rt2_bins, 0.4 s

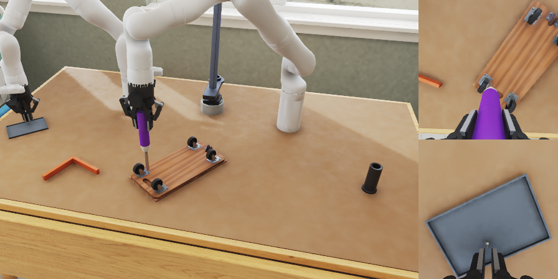R 284 -704 41, 0 0 -100, 30 -95 0, 8. L 485 -117 219, 3 -5 -100, 0 100 -5, 35. Camera 1430 303 868, -80 -18 -57, -22 98 0

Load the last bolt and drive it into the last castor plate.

0 127 128 123 128 128 133 228 129 129 124 128 128 128 179
